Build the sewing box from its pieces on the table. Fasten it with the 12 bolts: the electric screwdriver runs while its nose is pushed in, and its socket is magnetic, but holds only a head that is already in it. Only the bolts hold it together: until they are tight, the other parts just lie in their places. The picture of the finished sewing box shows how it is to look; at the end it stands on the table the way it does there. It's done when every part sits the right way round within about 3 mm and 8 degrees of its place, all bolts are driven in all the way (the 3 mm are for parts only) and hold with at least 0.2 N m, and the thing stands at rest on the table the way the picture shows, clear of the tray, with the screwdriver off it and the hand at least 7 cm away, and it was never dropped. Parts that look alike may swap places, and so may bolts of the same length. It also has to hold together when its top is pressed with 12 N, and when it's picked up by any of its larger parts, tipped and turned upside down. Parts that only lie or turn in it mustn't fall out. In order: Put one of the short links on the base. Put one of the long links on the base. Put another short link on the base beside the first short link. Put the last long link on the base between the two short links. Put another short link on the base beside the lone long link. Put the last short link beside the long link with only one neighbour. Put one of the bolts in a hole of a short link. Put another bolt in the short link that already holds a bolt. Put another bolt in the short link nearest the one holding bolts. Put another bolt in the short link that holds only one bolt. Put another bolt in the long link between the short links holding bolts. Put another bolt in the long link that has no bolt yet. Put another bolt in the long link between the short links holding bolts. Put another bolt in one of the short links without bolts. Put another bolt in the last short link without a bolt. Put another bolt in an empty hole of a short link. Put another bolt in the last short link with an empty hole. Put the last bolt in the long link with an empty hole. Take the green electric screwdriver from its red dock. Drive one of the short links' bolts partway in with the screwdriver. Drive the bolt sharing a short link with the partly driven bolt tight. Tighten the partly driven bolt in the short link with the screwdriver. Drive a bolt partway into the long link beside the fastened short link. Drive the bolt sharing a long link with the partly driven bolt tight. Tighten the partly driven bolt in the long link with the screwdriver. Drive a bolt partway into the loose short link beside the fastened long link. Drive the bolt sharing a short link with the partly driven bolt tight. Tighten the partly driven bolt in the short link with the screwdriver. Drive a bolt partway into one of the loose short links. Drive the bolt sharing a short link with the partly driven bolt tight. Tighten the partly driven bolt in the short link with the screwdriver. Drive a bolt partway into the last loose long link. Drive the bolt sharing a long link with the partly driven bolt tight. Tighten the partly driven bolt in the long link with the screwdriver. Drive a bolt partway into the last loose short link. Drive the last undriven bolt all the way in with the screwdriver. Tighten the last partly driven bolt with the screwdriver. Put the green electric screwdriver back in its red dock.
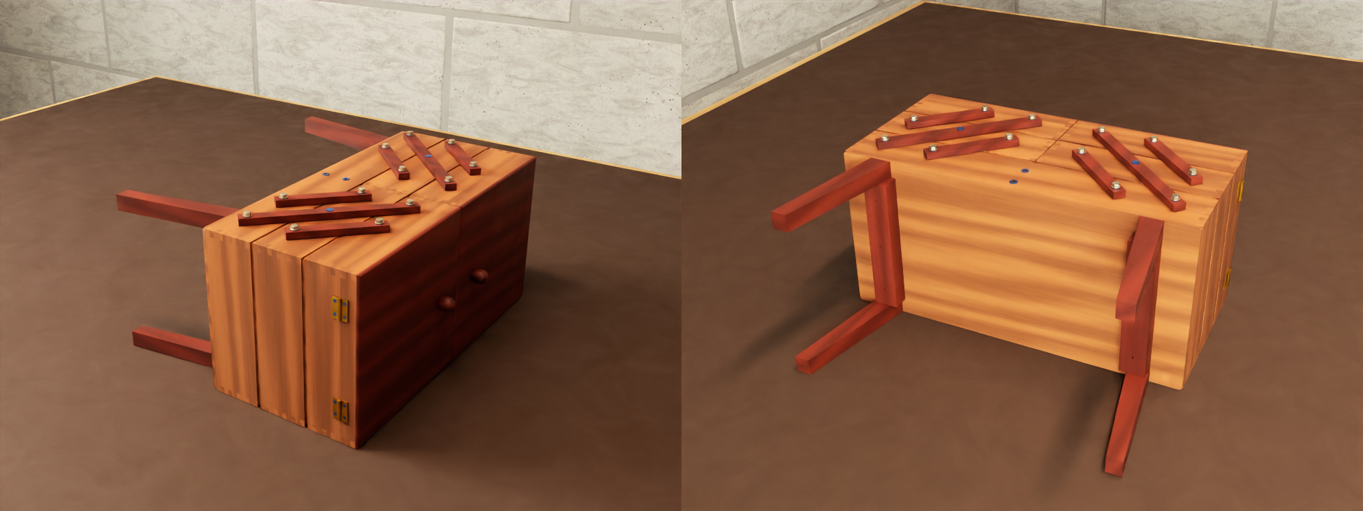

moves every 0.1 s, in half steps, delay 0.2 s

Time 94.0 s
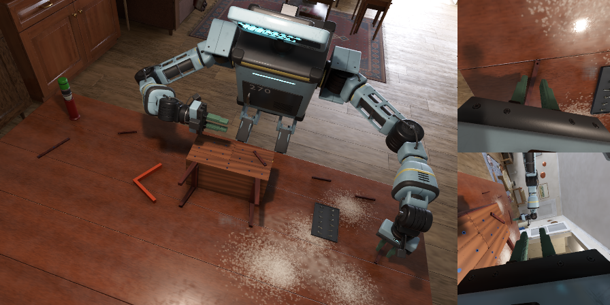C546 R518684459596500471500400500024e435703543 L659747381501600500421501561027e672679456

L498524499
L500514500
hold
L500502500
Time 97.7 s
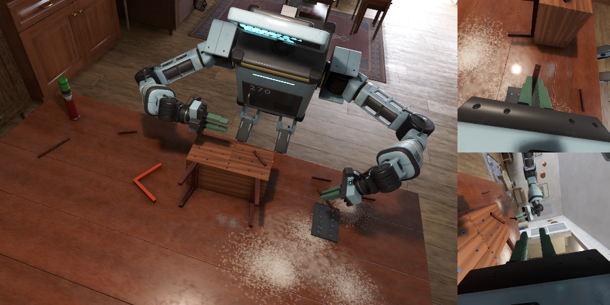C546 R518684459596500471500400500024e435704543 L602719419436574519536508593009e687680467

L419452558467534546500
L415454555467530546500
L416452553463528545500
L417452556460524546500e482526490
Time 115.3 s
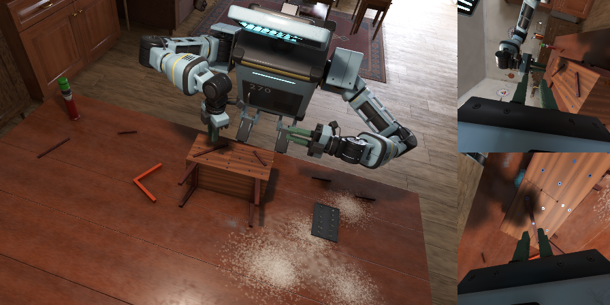C546 R506699459499600500550501414018e449649510 L568680452405501530501600500024e685701473

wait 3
R500500500 B500499500
B500496500
B500491500
B500486500
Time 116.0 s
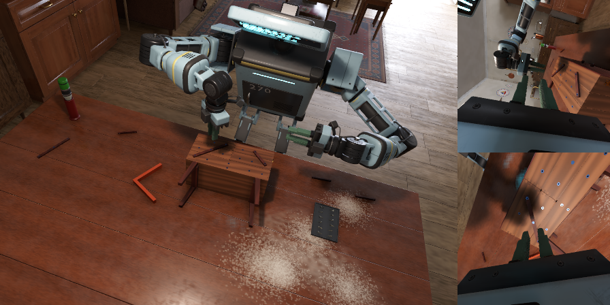C546 R506698459499600500550501414018e449648511 L568680452405501530500600500024e685701473

B500481500
B500477500
B500473500
B500470500
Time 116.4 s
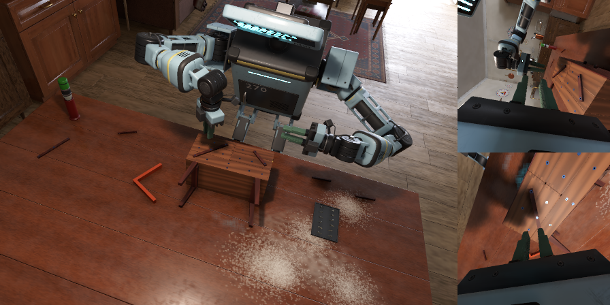C546 R500698460499600500550501414018e444648512 L563680454405501530500600500024e679701475

B500468500
B500466500
B500464500
B500463500
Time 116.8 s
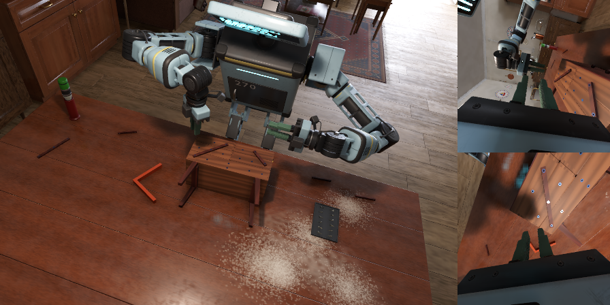C546 R488698464499600500550501414018e432648516 L551680457405501530500600500024e667701478

B500463500
B500464500
B499466500
B499468500
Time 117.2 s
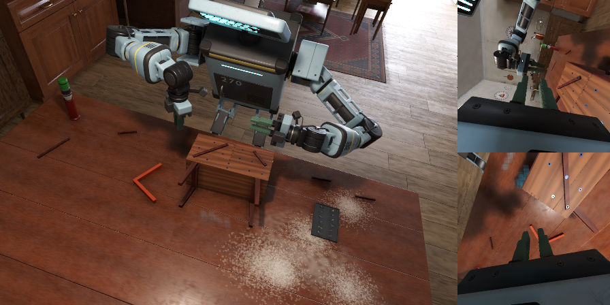C546 R473698469499600500550501414018e416648521 L535680462405501530501600500024e652701483

B500470500
B500473500
B500477500
B500482500
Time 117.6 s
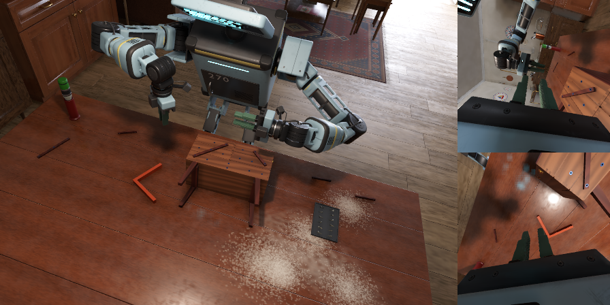C546 R459698474499600500550501414018e403648525 L522680467405501530500600499024e638701487

B500486500
B500491500
hold
hold
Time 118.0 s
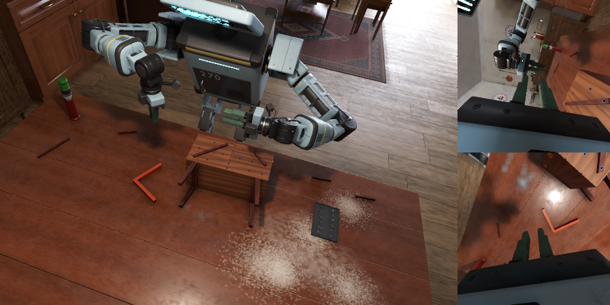C546 R451698476499600500550501414018e394648528 L514680469405501530501600500024e630701490

hold
hold
hold
hold
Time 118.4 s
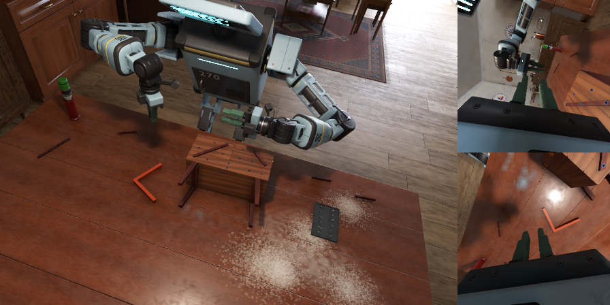C546 R451698476499600500550501414018e394648528 L513680469405501530500600500024e630701490

hold
hold
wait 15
R497504503 L498498499499500496500
R491510510500502500500 L492494498497500489500
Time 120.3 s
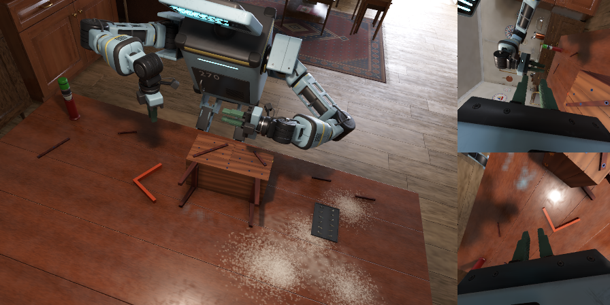C546 R450698476499600500550501414018e394648528 L513680469405501530501600500024e629701490

R479522519500506500508 L485486495493500477500
R470536528500508500500 L475480492489500463500
R460548540500508500500 L470474490484500451500e452440439
R451554548500510500500 L467468485480500443500e424442428
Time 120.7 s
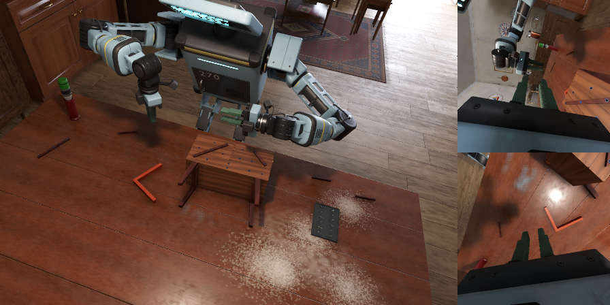C546 R448700478499600500549501413025e391650530 L511679469405510530510599497024e628697487

R446560552500512500500 L468466483481498441500
R442566557500514500500 L469466484484498445500
R440570557500514500500 L476472488487498456500
R439568554500514500500 L483480493489500469500
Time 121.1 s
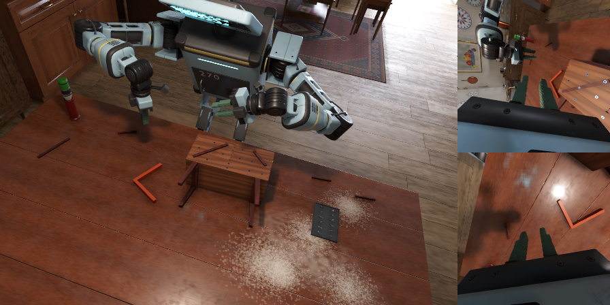C546 R438712488499600500542501409026e382656541 L504672466417550526547587485024e614683472

R441564553500514500500e469530578 L493488496493500481500
R443562555500514500500
R446562552500512500500 L500498500
R450564545500510500500
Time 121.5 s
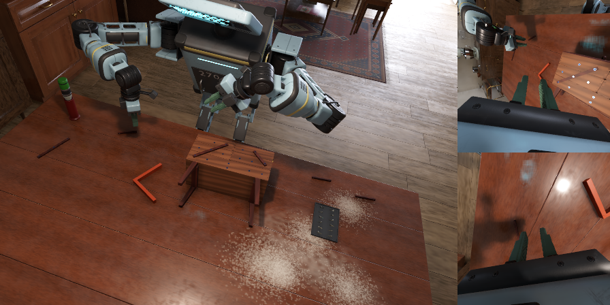C546 R425727500500600500532500405026e374664557 L501668464433571520568570479024e602669466

R459556535500510500500
R471548526
R483538515500504500500 L500500500
R492524506
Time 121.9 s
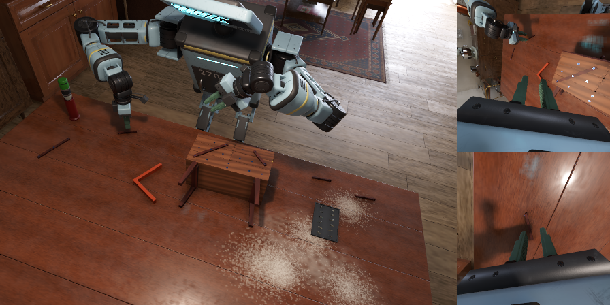C546 R414740510500600500524500403026e371670572 L501667464433571520568570479024e602669466

R497512501
hold
R500502500
hold
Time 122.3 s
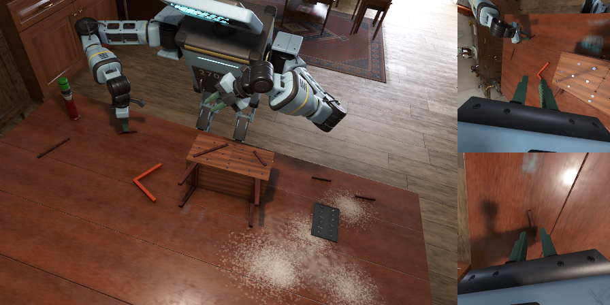C546 R412746512500600500522500402026e370672575 L501667464433571520568570479024e602669466

hold
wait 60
R500506500
R498516499
R498526499
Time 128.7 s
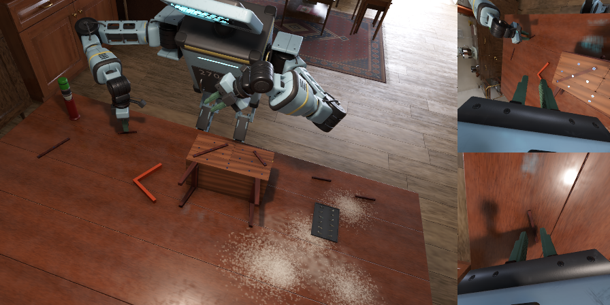C546 R412746512500600500522500402026e370672575 L501667464433571520568570479024e602669466

R496532499
R497528501
R500516500
R500508500
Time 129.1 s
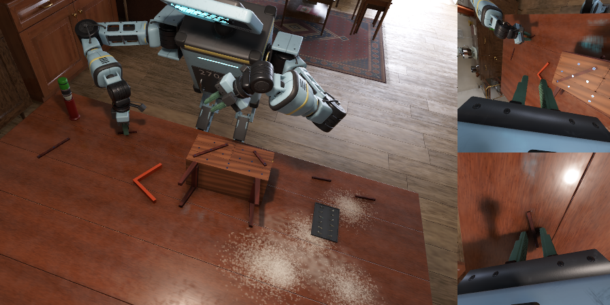C546 R411752512500600500522500402026e371674574 L501668464433571520568570479024e602669466

hold
R500500500
R500498500500500500474
hold
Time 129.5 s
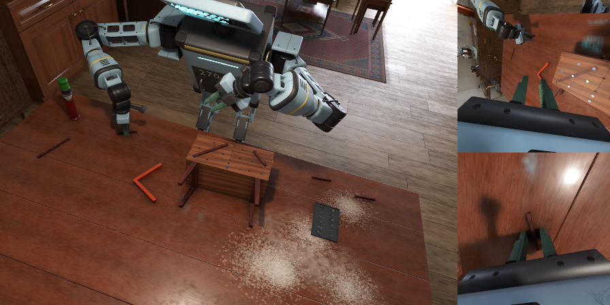C546 R411754512500600500522500402026e371674573 L501667464433571520568570479024e602669466

R500500500
hold
hold
hold
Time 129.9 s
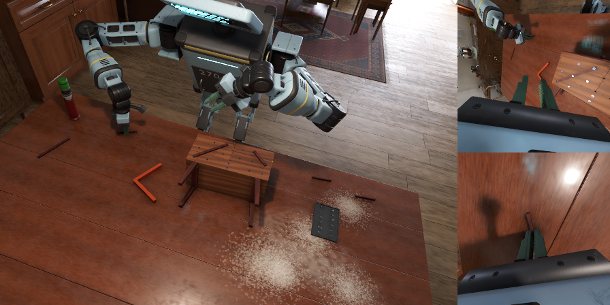C546 R411754512500600500522500402005e371674573 L501668464433571520568570479024e602669466

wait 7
R500498500
R500494500
R503484497500502500500
R512472495499508497500
R525460489498518493500
R540450481500532487500
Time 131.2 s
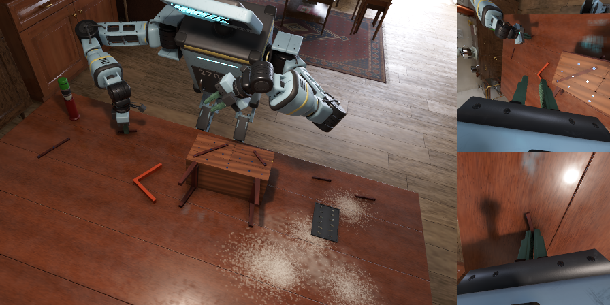C546 R412751512500600500520500402005e371674573 L501668464433571520568570479024e602669466

R555442473499542483500
R567438469500552479500e503482470
R576436465501558477500
R579436464503560476500
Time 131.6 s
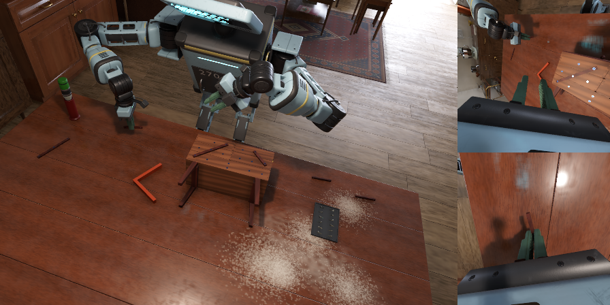C546 R422740507510599498494498400005e371672571 L501668464433571520568570479024e602669466

R581436463507560473500
R579438462509560471500
R579436464511560472500e513480458
R577434463513558473500
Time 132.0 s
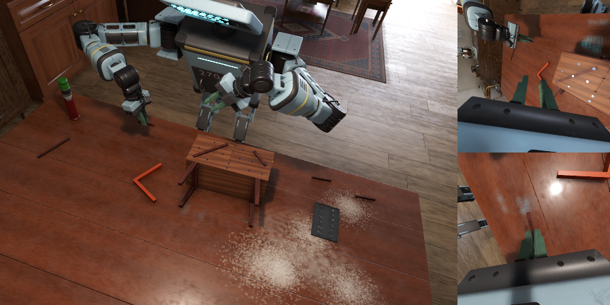C546 R439726500526596493451507413005e373668562 L501667464433571520568570479024e602669466

R575434463515558471500
R574438465518556470500
R575434463520554469500e520476458 L497500501
R577434463523554467500 L493504502e495506496
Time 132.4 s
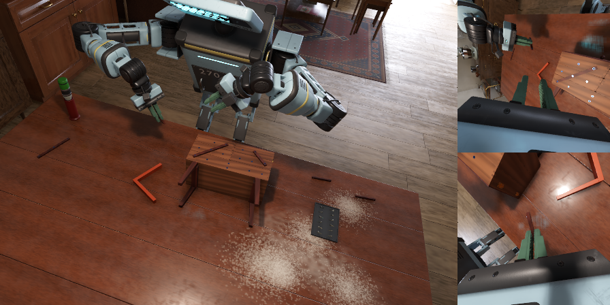C546 R455712492541590488422528444005e376664552 L501668464433571520568570479024e602668466

R579436464525552468500e525476455 L488512505
R580438467527550467500 L481522507
R575434467527548469500 L474522509
R565450474526542472500 L467540512
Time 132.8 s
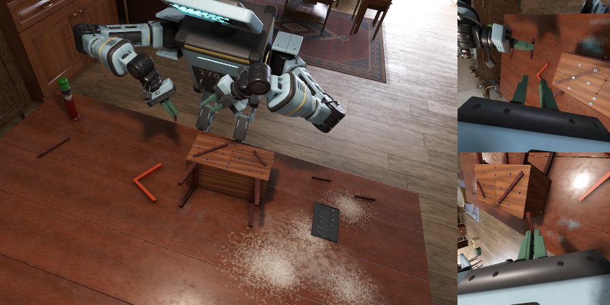C546 R472697484556581483417554484005e381660542 L499669464433571520568570479024e602669466

R549454478520532477500 L464534514
R532468485514520483500 L467530511
R520482490509512490500 L475526507
R510492495504506495500 L484518505
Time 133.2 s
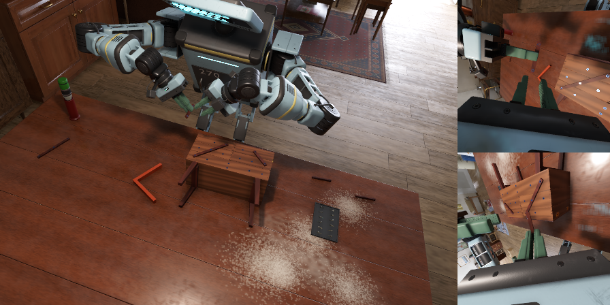C546 R485687478566573480429569517005e386655534 L492676467433571520568570479024e598672465

L491510503
hold
hold
hold
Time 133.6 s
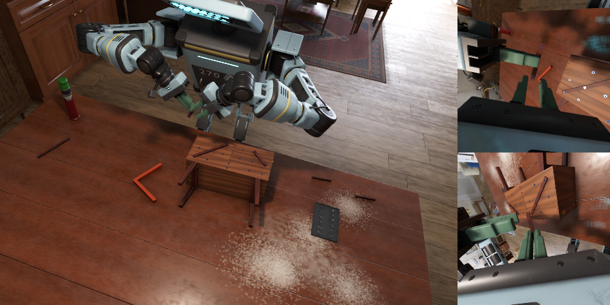C546 R487685477567571479432570521005e388655533 L488680468433571520568570479024e595674464

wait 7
L500502500
L496504501
L492508504
L487510507
L483514507
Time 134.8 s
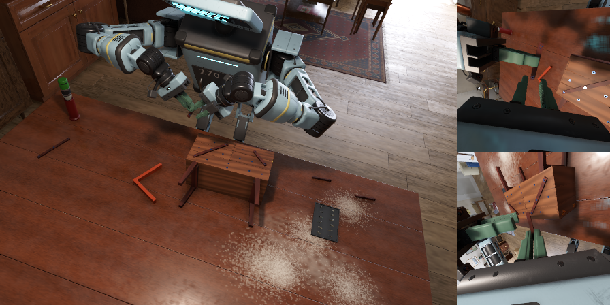C546 R487685478567571479432570521005e388655533 L488680468433571520568570479024e595674464

L484514505
L489512503
L493508502
L495504503
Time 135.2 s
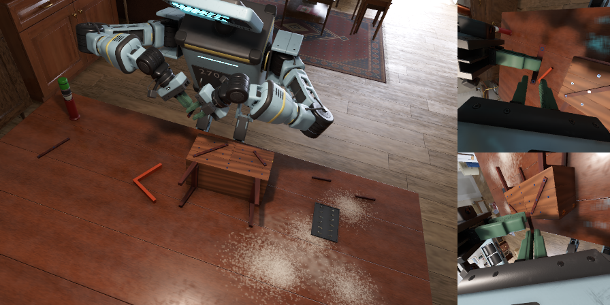C546 R487685478567571479432570521005e388655533 L485683469433571520568570479024e593675464

L497502501
hold
L500500500500500500476
hold
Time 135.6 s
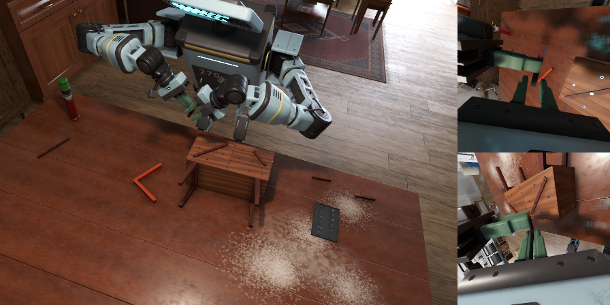C546 R487685478567571479432570521005e388655533 L484684469433571520568570479024e592676464

hold
hold
hold
hold
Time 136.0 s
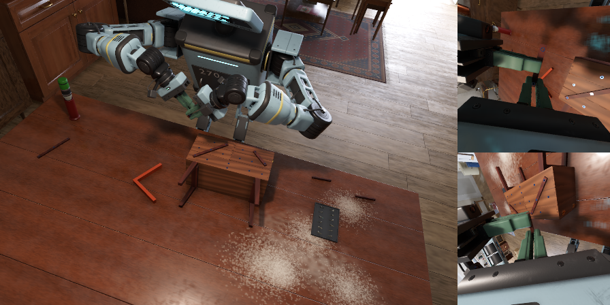C546 R487685478567571479432570521005e388655533 L484684469433571520568570479010e592676464

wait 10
R500500500500500500519
hold
hold
hold
hold
hold
hold
R496496501
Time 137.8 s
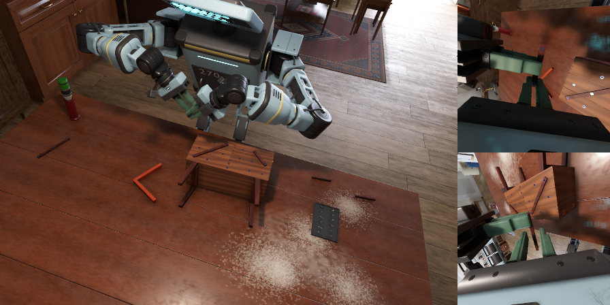C546 R487685478567571479432570521024e387655533 L484684470433571520568570479010e592676464

R491488503 L505502497501498498500
R484480505 L516506490502494492500
R477472507 L531512482504490487500
R467462511 L551522472507486479500
R460454513 L568528463509480471500
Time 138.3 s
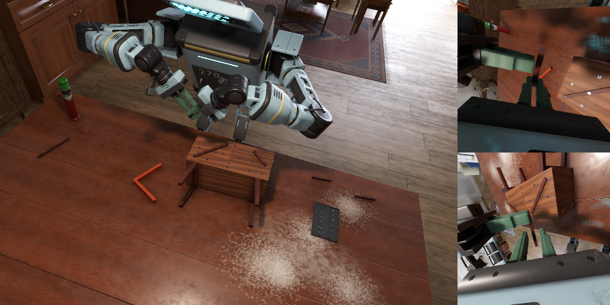C546 R485683478567571479432570521024e386654535 L485685469434573519570569481010e593675464

R458446512 L579530456509474465500
R457444511 L587532452508470461500
R459448510 L591536451506468460500e532474510
R467454511 L590538453504466461500
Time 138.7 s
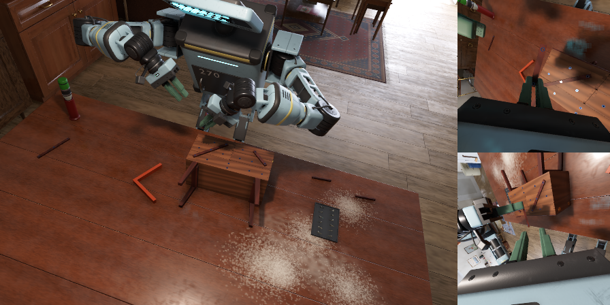C546 R477673481567571479432570521024e383652541 L499690461447583515584554496010e599672465

R477466505 L589534451501466463500
R486480504 L587530450501466463500
R494492500 L587530452499466464500
R498498499 L583532457496468467500
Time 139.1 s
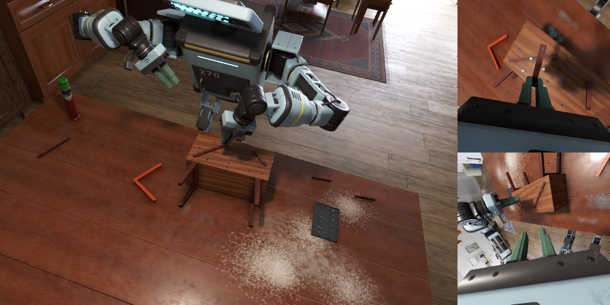C546 R470663483567571479432570521024e381650545 L519698451470595508594528520010e606668468

L573536462495470471500
L556540469497476476500e511498506
L535540482497484484500
L518536491497492491500
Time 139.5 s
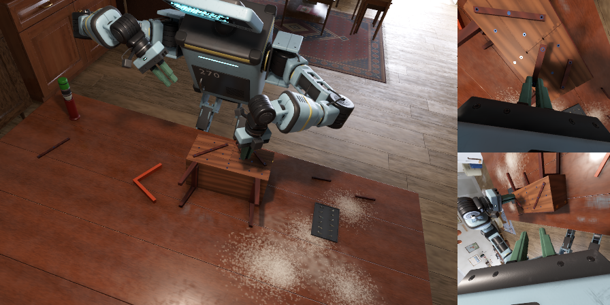C546 R469662483567571479432570521024e381650545 L537705441492600501590506543010e610667469

L508528496499496496500
L501516498
L498508499
hold
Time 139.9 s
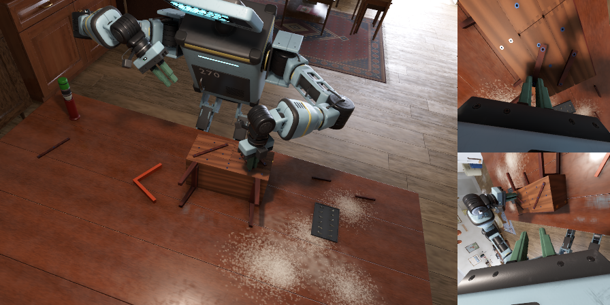C546 R469662483567571479432570521024e381649545 L542713438501600500586499550010e611669470

hold
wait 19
L497502501
L493504502
L491508501
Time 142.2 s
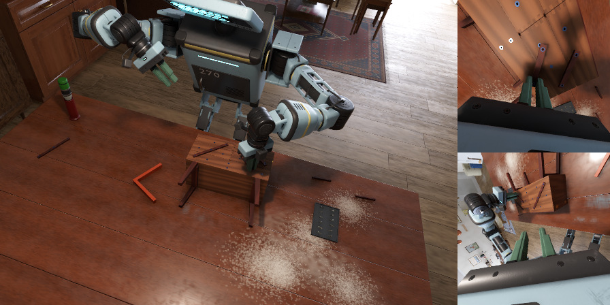C546 R469662483567571479432570521024e381649545 L542714438501600500586499551010e611669470

L493510502
L496510501
L500506500
hold
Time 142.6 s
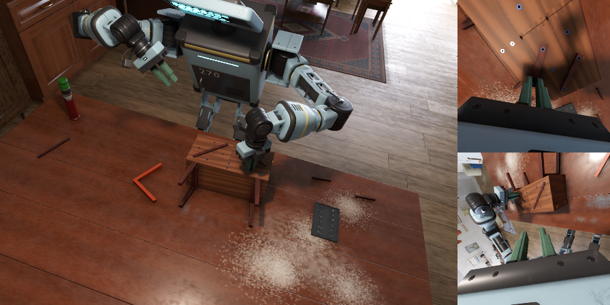C546 R469662483567571479432570521024e381649545 L540715439501600500586499550010e610670469

hold
hold
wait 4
L500500500500500500514
L500500500500500500509
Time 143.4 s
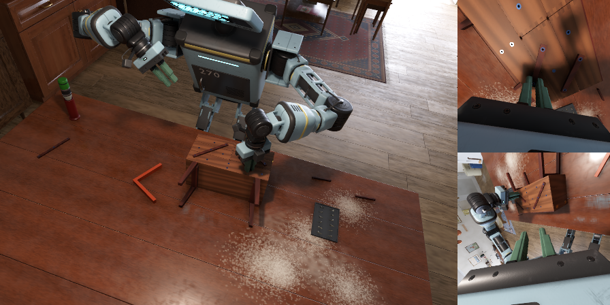C546 R469662483567571479432570521024e381649545 L540716439501600500586499550010e610670469

hold
hold
hold
hold
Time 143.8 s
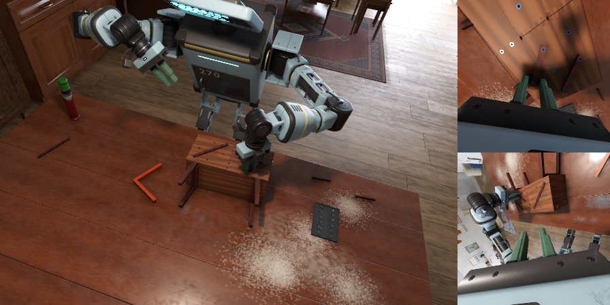C546 R469662483567571479432570521024e381649545 L540716439501600500586499550024e610670469

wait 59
R496502501 L500498500
R487508500501500503500 L500494500
R470520501505502506505 L500484500
R454532500506504508500 L501474503497506501500
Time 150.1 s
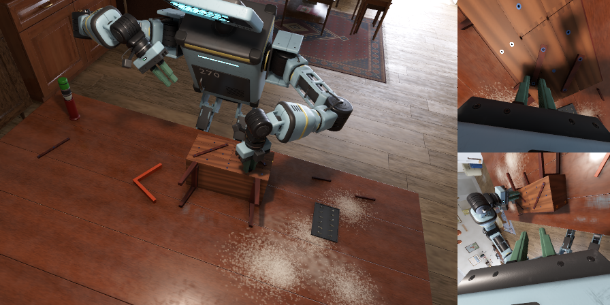C546 R469662483567571479432570521024e381650546 L540716439501600500586499550019e610670470

R437542501505504510497 L506464506495514503500
R422552500507504513500 L515458511493524502500
R414556500508504513500e482516536 L527456519489536503500
R412556499510504514500 L540460527484546503500
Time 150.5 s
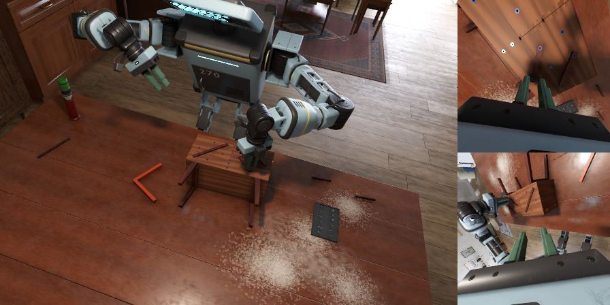C546 R459668483563575480429566525026e378652550 L541711439500600498589501546019e611668470

R412554499508504515500 L550466535480552504500
R411558501508506515500 L558472542480556502500
R411556501508506515500 L562472543479558500500
R411556503508506515500 L560472542478558497500
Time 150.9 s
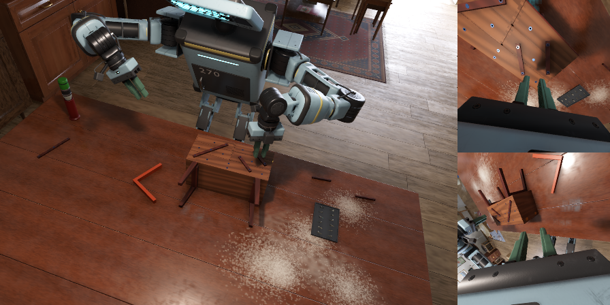C546 R440681483554582483423556531026e375656557 L549702445495599487599507515019e623665477

R411556501508506515500 L552476540478552495500
R410558501508506515500 L545480535482544496500
R410558499508504515500 L534484525486532498500
R412560499508506515500 L522490515490520497500
